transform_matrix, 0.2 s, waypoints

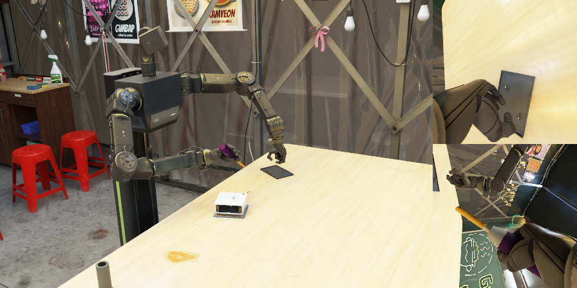R 521 -16 186, 92 13 -36, 16 73 66, 0, tips 13 37 101, 18 41 104, 5 37 101, -10 40 102, -23 38 90. L 504 317 60, -56 -3 -83, -71 -51 49, 9, tips 15 -24 90, 15 -54 91, 6 -37 62, -8 -34 56, -18 -33 50. Base. Camera 1445 -1531 837, -54 78 -31, 83 55 -5
right matrix: -0.349 0.157 0.924 0.521 0.668 0.733 0.128 -0.016 -0.657 0.662 -0.361 0.186; gripper: 0.000; thumb: 0.013 0.037 0.101; index: 0.018 0.041 0.104; middle: 0.005 0.037 0.101; ring: -0.010 0.040 0.102; little: -0.023 0.038 0.090
left matrix: 0.437 -0.706 -0.557 0.504 -0.862 -0.506 -0.033 0.317 -0.258 0.494 -0.830 0.060; gripper: 0.009; thumb: 0.015 -0.024 0.090; index: 0.015 -0.054 0.091; middle: 0.006 -0.037 0.062; ring: -0.008 -0.034 0.056; little: -0.018 -0.033 0.050
base: 0.000 0.000 0.000

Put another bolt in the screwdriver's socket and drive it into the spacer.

right matrix: -0.352 0.159 0.922 0.521 0.667 0.734 0.127 -0.016 -0.657 0.660 -0.364 0.187; thumb: 0.017 0.062 0.087; index: 0.015 0.017 0.088; middle: 0.004 0.035 0.100; little: -0.023 0.037 0.090
left matrix: 0.598 -0.654 -0.463 0.511 -0.752 -0.658 -0.042 0.322 -0.278 0.373 -0.885 0.057; thumb: 0.015 -0.025 0.090; index: 0.014 -0.054 0.091
